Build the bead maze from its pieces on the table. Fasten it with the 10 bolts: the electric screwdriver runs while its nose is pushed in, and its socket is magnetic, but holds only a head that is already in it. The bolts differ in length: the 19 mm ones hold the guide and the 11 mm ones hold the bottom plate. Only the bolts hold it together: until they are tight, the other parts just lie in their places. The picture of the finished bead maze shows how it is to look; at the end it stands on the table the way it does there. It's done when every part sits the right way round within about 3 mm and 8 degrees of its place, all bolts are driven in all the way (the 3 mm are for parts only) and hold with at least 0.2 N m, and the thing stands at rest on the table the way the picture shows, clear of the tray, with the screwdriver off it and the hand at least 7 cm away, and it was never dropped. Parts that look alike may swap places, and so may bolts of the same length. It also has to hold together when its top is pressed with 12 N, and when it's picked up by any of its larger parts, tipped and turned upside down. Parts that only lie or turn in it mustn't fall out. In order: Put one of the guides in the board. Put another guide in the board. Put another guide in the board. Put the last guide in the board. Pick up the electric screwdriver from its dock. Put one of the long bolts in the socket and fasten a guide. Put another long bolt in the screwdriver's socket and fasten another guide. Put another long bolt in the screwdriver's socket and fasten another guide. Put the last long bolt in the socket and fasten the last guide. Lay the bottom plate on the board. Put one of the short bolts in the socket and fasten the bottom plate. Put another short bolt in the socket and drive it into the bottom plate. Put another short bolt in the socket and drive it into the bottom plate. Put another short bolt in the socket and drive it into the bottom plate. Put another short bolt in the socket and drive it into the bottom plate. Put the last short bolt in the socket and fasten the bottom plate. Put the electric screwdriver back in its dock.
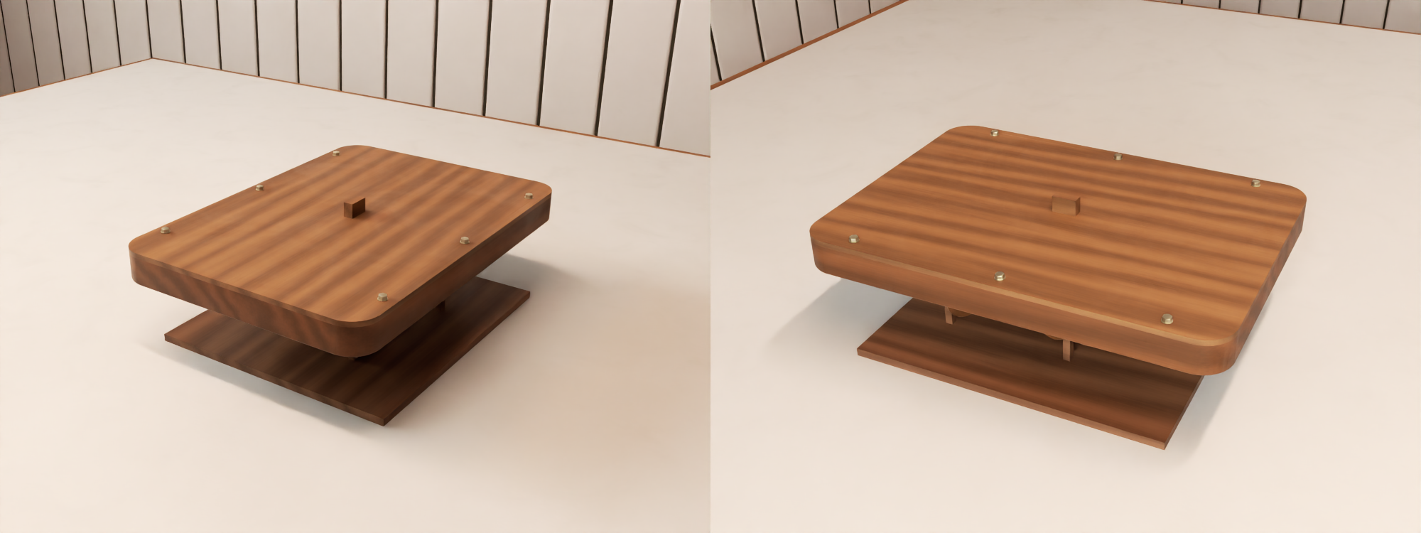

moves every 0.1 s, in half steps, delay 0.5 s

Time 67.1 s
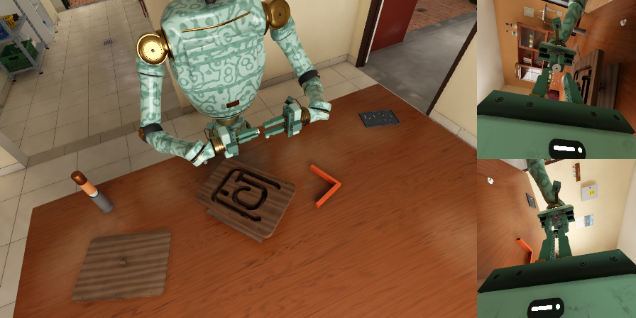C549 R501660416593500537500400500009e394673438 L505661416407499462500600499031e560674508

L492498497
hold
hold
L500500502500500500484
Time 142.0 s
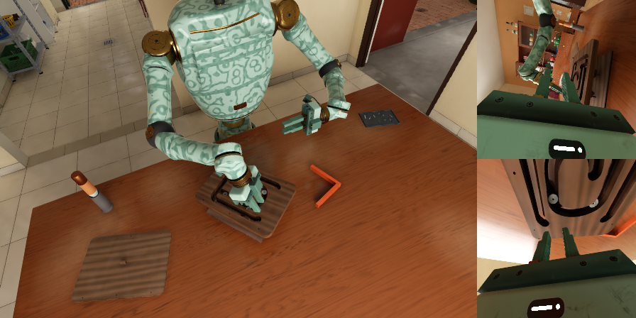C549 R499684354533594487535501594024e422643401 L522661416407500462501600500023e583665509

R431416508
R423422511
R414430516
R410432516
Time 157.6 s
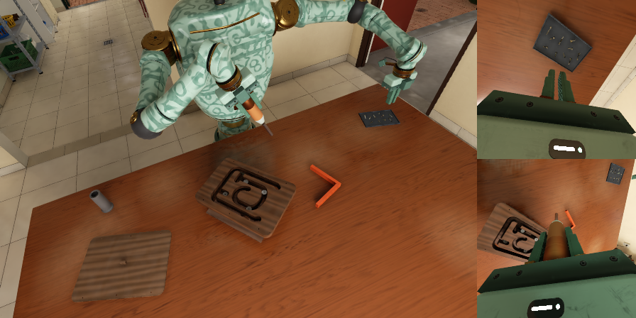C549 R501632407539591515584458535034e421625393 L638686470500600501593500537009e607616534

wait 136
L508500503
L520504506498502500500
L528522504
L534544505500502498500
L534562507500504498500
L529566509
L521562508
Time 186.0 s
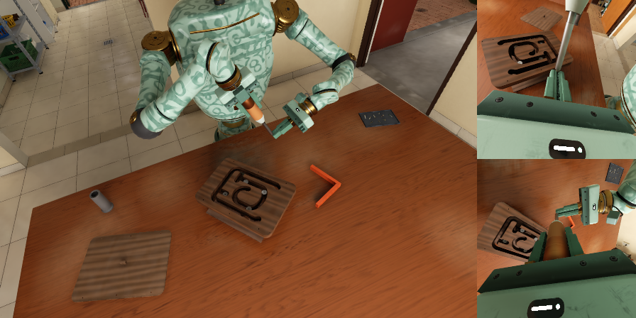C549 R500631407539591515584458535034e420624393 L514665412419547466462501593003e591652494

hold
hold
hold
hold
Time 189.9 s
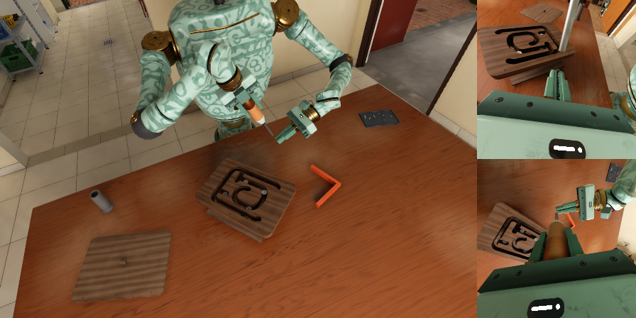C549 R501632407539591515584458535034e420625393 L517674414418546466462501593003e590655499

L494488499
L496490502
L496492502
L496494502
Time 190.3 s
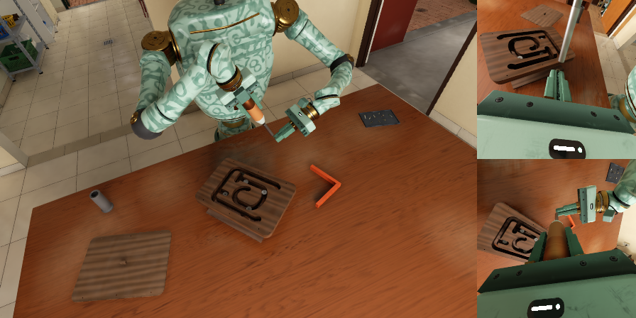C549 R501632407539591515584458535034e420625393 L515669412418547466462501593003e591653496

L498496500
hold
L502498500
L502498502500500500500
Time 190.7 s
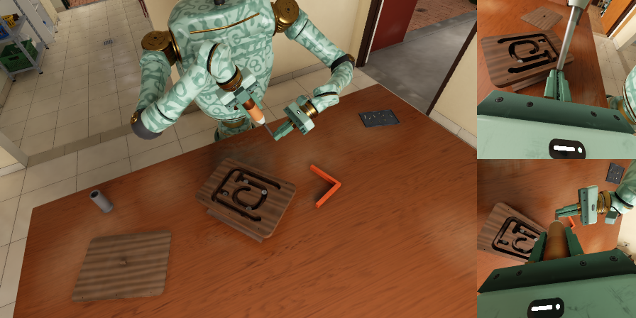C549 R501632407539591515584458535034e420625393 L514667412418547466462501593003e591653495

L500498504
L496498504
hold
L496494500
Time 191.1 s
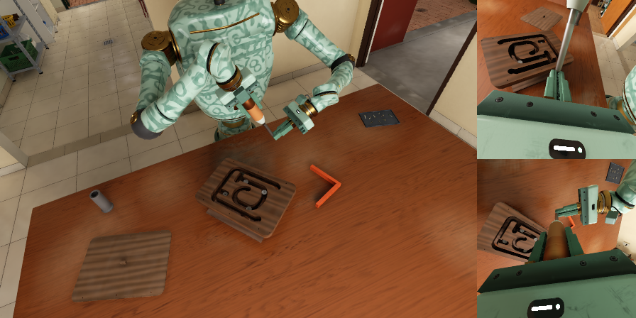C549 R501632407539591515584458535034e420625393 L514666412418547466462501593003e591653494

L496492500
L496490500
L496488502
L496488502
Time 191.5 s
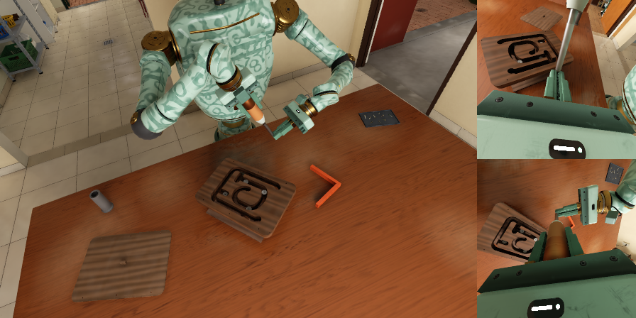C549 R501632407539591515584458535034e420625393 L514667412418547466462501593003e591653495

L494488501
hold
hold
hold
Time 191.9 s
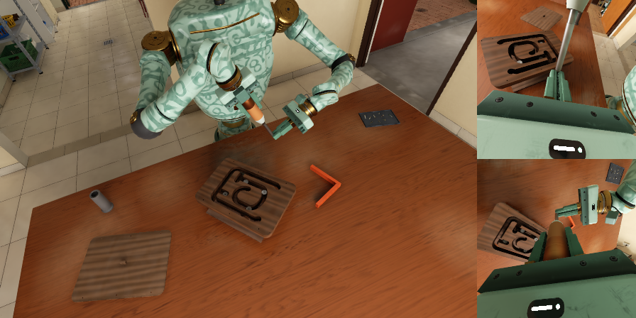C549 R500632407539591515584458535034e420624393 L513666412419547466462501593003e591652494

L498494500
hold
hold
L498498500
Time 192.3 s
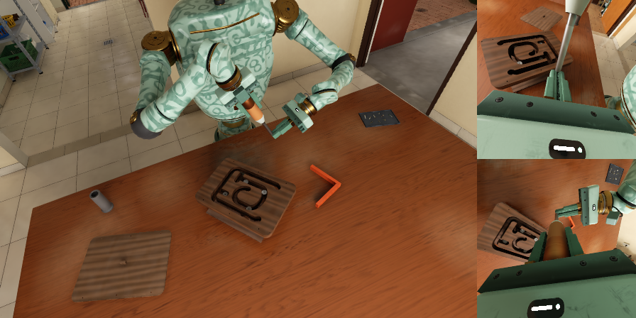C549 R500632407539591516584458535034e420624393 L513665412419548466462501593003e591652494

L500500500
L502500500
L502500500
hold
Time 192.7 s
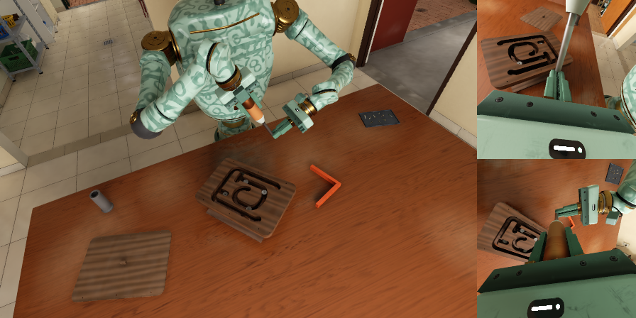C549 R500632407539591515584458535034e420624393 L513665412418547467462501593003e591652494

hold
hold
hold
hold
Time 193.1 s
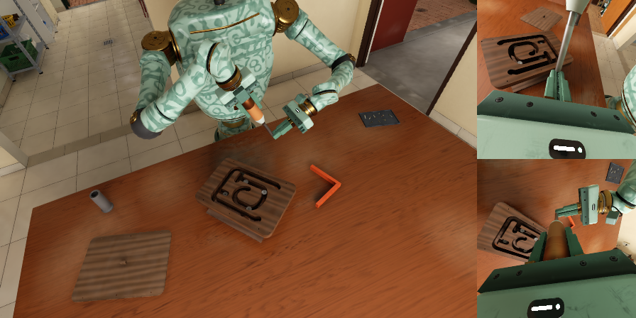C549 R500632407539591515584458535034e420625393 L514666412418547466462501593002e591652494

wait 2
L498498502500500500515
L498498502500500500508
L500500502500500500497
L500500500
L506496503500500500497
L515492507
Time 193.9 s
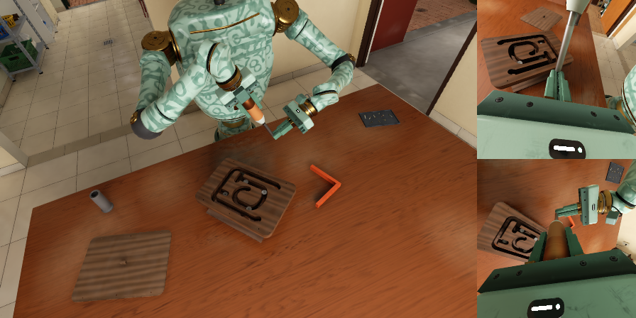C549 R501632407539591515584458535034e420625393 L514666412418547466462501593003e591652494

R495500493498498504500 L523488510
R484508480495494514500 L525484512
R471516463488488523500 L527486514496504496503
R462522450481484534500 L532494519491510487500
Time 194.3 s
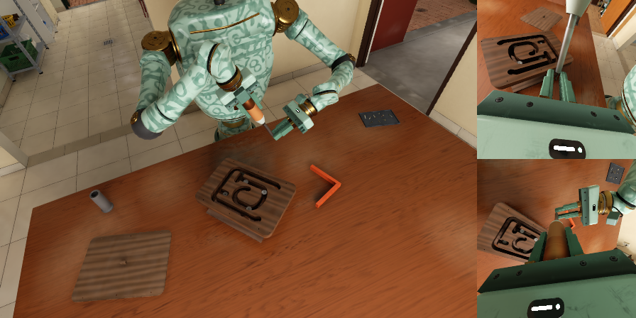C549 R501632407539591515584458535034e420625393 L513666412418547466462501593013e591652494

R459524442478482540500 L548502528484518478500
R461528442478482542500e503434492 L569504540477528468500e525472532
R468536451483486533500e498452496 L584504552472534459500
R476544460e488488499 L591506560466538455500
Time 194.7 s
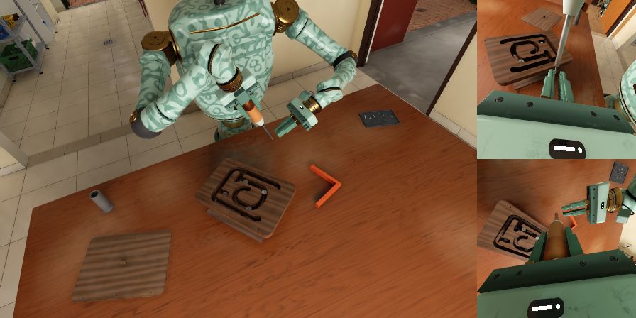C549 R499634404533593514585465538034e420621393 L518663414418547466463501593009e594649497

R484542474498498504500 L589508558464542455500
R489530487 L584514552464548457500
R494520495 L578518547464558459500
R498512500 L572522545459568460500
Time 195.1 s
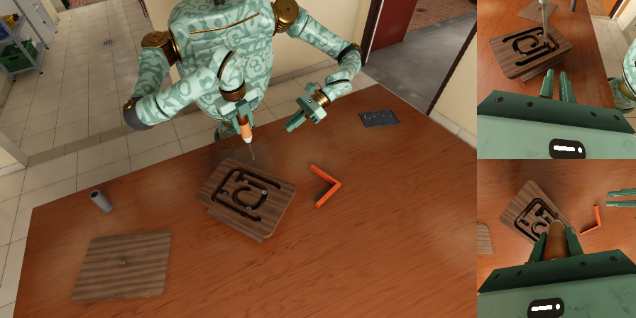C549 R490641392504600501585496552034e420610391 L530663420423558471479519596012e600643504

R500508502 L568522542457576462500
L570524542457580462500
L570524544459582462500
L570524544457582462500
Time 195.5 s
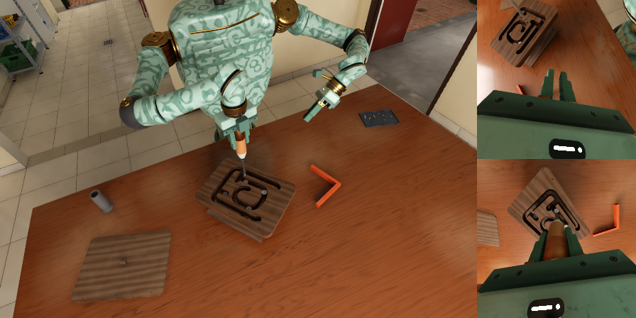C549 R487649387500600499584500554034e418613391 L548666432436573476519545587012e604635515

L570526544459584464500e500484544
L570528544461584466500
L572530545467588469500
L572532545472592471500
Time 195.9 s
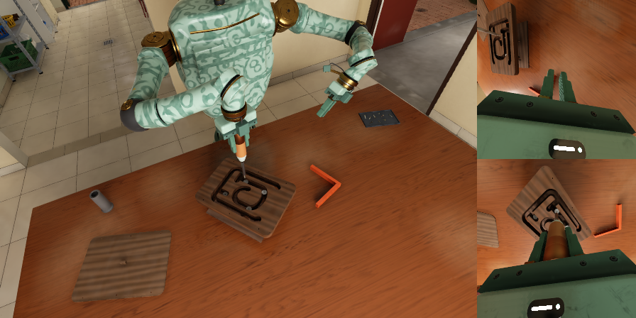C549 R487651387500600499584500554034e418615392 L561670439446582483565554554012e605632520

L572534543476592472500e496494522
L571532540478592472500
L571532540478594472500
L572532543478594474500
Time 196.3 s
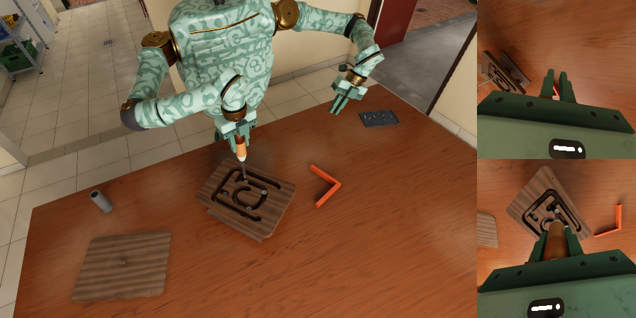C549 R487651387500600499584500554034e418614392 L577676450460591486591537482012e605627531

L574532543480594476500e493494530
L574530543484596478500
L572532543488598481500
L568534542491596483500
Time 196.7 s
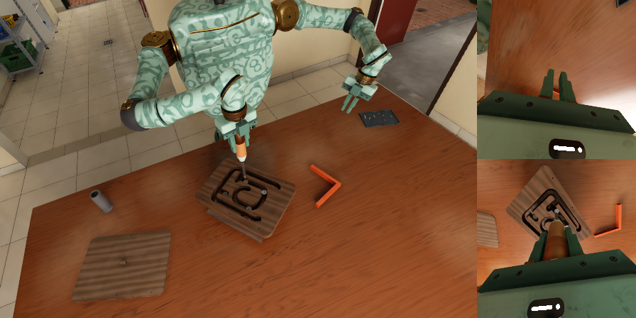C549 R487651387500600499584500554034e418614392 L592683458472596493563513423012e605625536

L566534542493596485500e483540511
L569530540495600486500
L563528538497596486500
L555526535497588486500e481540510
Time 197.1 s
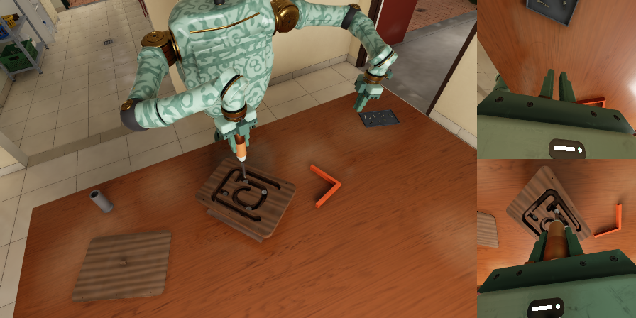C549 R487651387500600499584500554034e418614392 L608689467483598495500495400012e603626541

L543524530497578488500
L532518521497564492500
L525518514499542494500
L523526514498520496500
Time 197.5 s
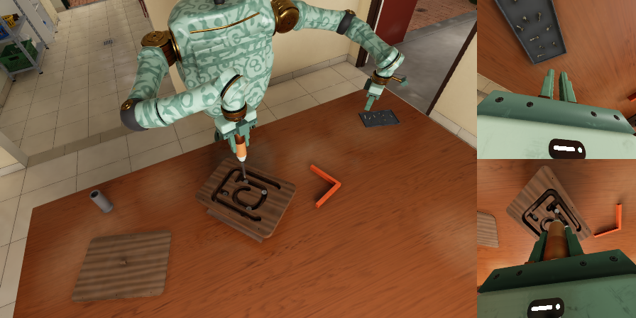C549 R487651387500600499584500554034e418614392 L622696476491600500435494424012e600633543

L519534512
L511536507
L502528504
L498512502
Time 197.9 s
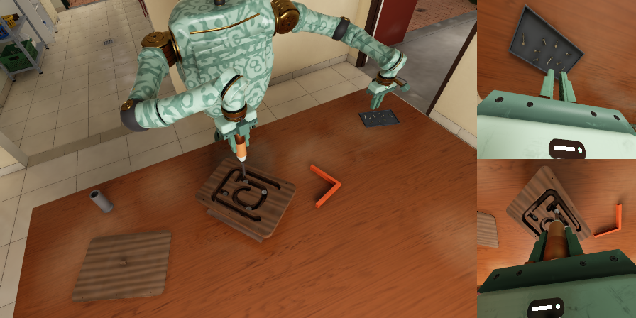C549 R487651387500600499584500554034e418614392 L631701481498600500406498467012e596639544

hold
hold
hold
hold
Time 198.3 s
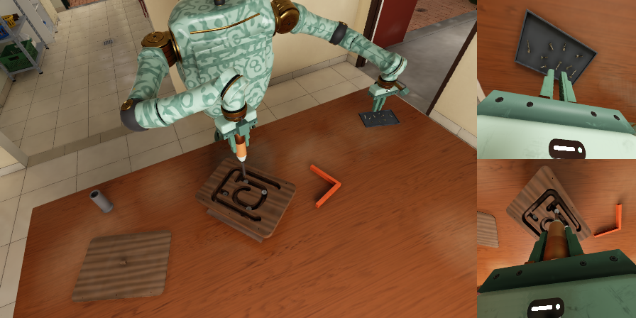C549 R487651387500600499584500554034e418614392 L634707483499600500404499471012e595643543

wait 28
L500500500500502500503
R498504500 L500504500500508500500
R498512500 L500510498500518500497
R498514500 L498514498500522500500
R498510502 L498514498500518500500
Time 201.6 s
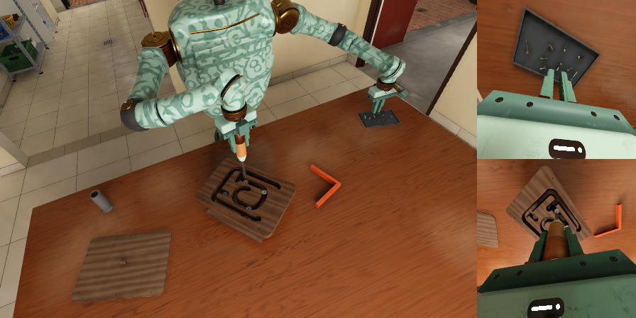C549 R487651387500600499584500554034e418614392 L634709483500600500404500471012e594644543

R500508502 L500512500500512500500
R500504500 L500510500
R500504500 L500512500
R500504500 L500512502500500500503
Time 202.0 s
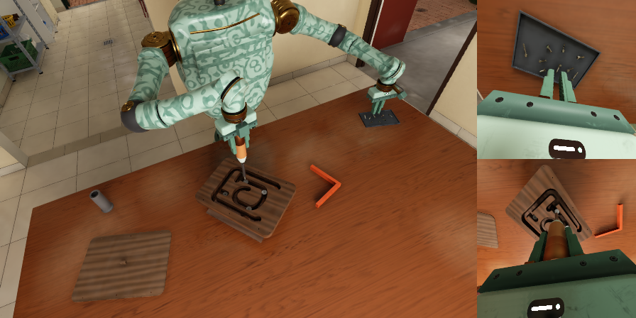C549 R487653387500600499584500554034e417616392 L634710483500600500402499479012e594644543

R500502502
R500500502 L500500502500500500497
R500500502
R500500502
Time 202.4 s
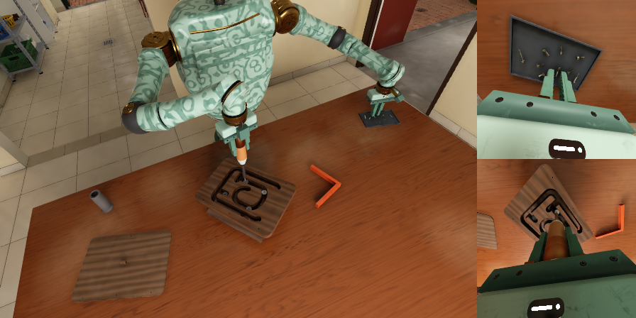C549 R487655387500600499584500554034e417618392 L634713483499600500401499487012e594646541

R500500502
R498502502
R496502502
R494500501
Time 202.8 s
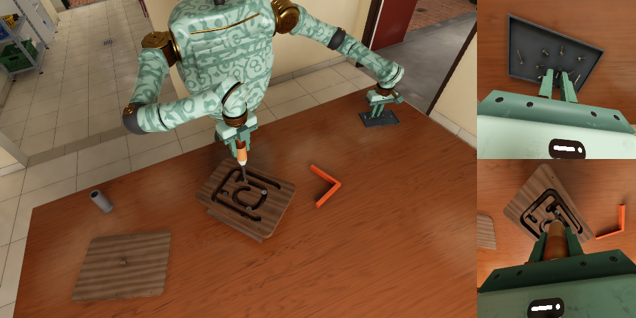C549 R487656387500600499584500554034e417618392 L634714483499600500401499487012e593647541

L498500500500500498503
hold
L500500502500500500497
hold
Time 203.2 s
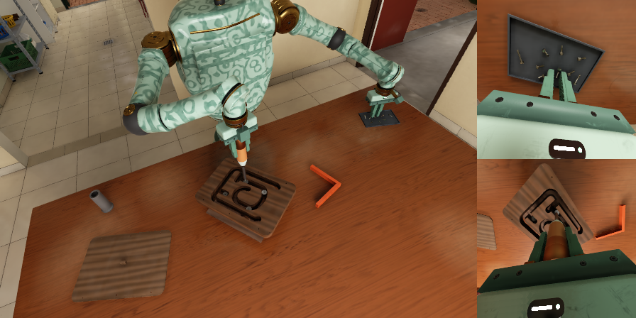C549 R487656387500600499584500554034e417619392 L634714483499600500401499487012e593647541

L500498500
hold
hold
hold
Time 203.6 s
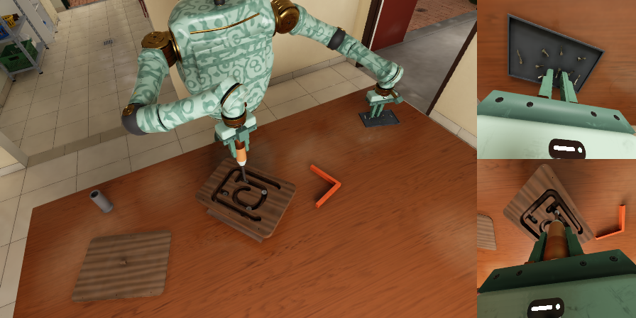C549 R487656387501600499584500554034e416619392 L634714483500600500401500487015e593647541

hold
L500498500500500500503
hold
L500500502500500500497
R498492500
R498484500
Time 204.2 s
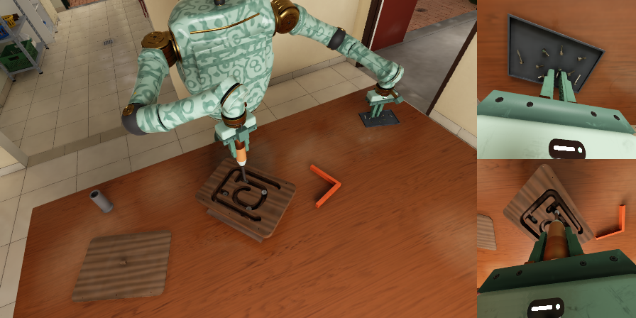C549 R487656387501600499584500554034e416619392 L634714483500600500401500487012e593647541

R498478500 L498498500
R498478502
R500478502
R500480502 L500500500500500500503
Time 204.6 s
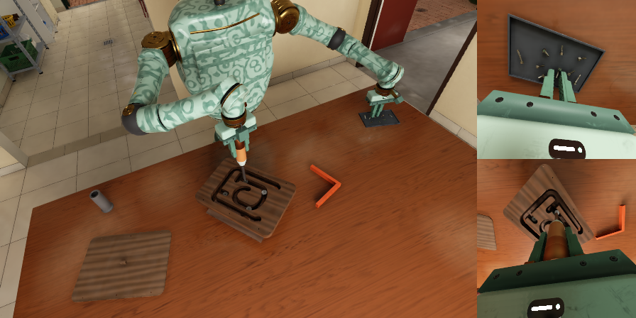C549 R487656387500600499584500554034e416619392 L634714483500600500401500487012e593647541

hold
L500498502500500500497
hold
hold
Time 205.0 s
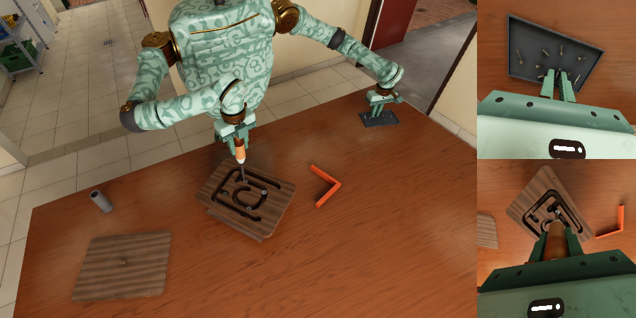C549 R486653387500600499584500554034e416616392 L634714483500600500401500487012e593647541

L500500500
hold
hold
L498498500500500500503
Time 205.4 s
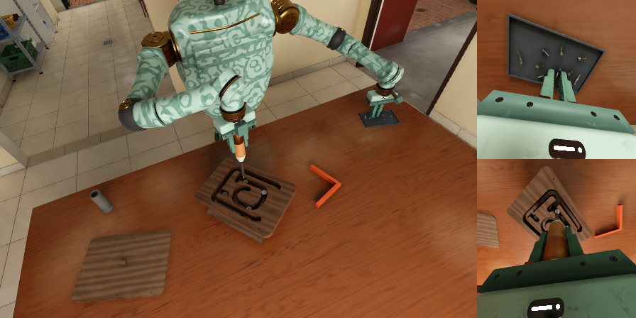C549 R486651387500600499584500554034e416614392 L634714483500600500401500487011e593647541

hold
hold
L500500502498500500497
hold
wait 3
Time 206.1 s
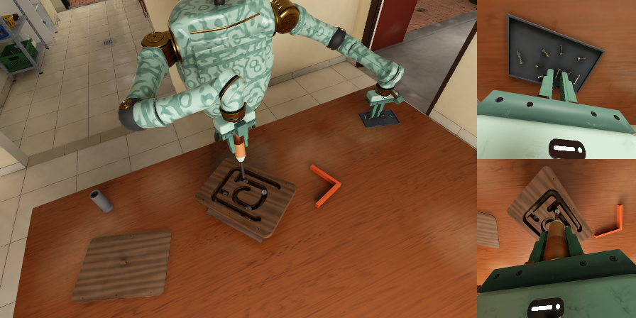C549 R486651387500600499584500554034e416614392 L634714483500600500401500487014e593647541

hold
L500498500500500500503
hold
L500498502500500500497
L500500502
Le496506498
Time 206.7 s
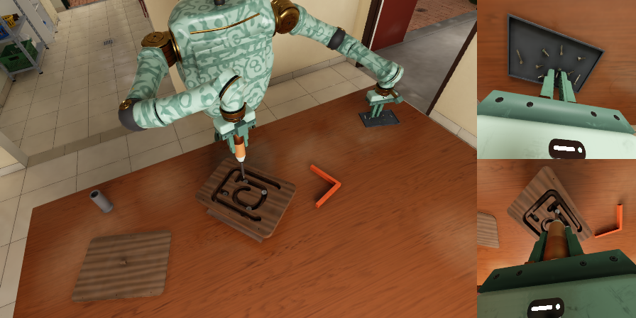C549 R486651387500600499584500554034e416614392 L634714483500600500401500487011e593647542

hold
hold
hold
L498498500500500500503
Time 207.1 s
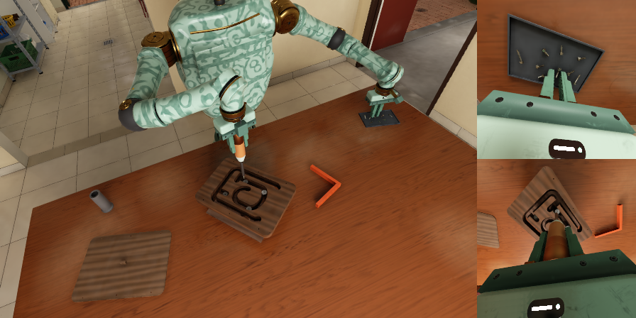C549 R486651387500600499584500554034e416614392 L634714483499600500401499487012e593647541

R502496500
R506496501 L500498502500500500497
L500500502
R502496500
hold
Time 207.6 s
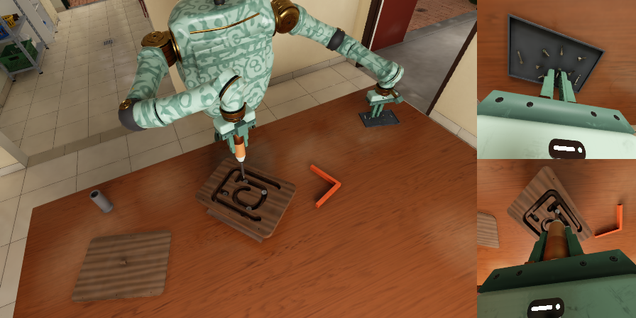C549 R486651387500600499584500554034e416614392 L634714483500600500401499487012e593647541

hold
hold
L500500502500500500503
hold
